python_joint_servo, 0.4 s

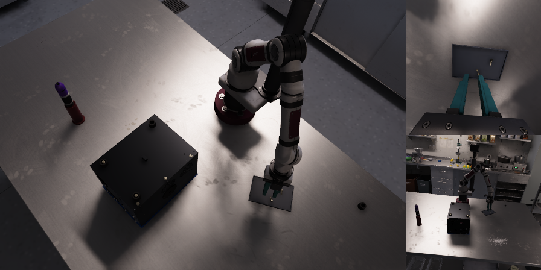R joints -62 34 117 -10 26 26, 186 338 53, 8 10 -99, -55 83 3, 22. Camera 618 413 1078, -35 -33 -88, -73 68 4
arm.servo_j([-1.086, 0.588, 2.037, -0.178, 0.456, 0.446])
arm.gripper.move(0.022)

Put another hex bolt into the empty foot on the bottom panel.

arm.servo_j([-1.135, 0.655, 1.989, -0.253, 0.437, 0.487])
